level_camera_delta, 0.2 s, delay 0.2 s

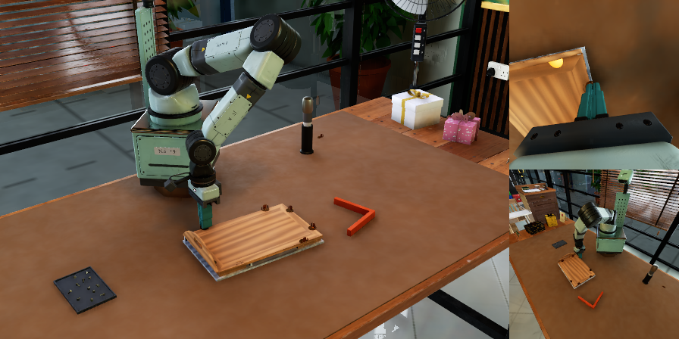R -150 838 1358, 0 100 0, -50 0 87, 0. Camera 875, -1 45 89, 100 2 0

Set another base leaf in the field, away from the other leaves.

R502501498500500500499
